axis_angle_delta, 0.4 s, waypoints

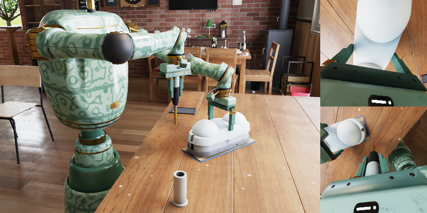R 421 43 246, 0 0 -100, -52 -85 0, 30. L 572 161 105, 0 0 -100, -88 47 0, 107. Base. Camera 872 -881 542, -47 82 -32, 87 49 -2

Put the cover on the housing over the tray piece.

right position: 0.0 0.0 0.1; gripper: 0.0
left position: 0.0 0.0 -0.4; gripper: 9.7
base: 0.0 0.0 0.0
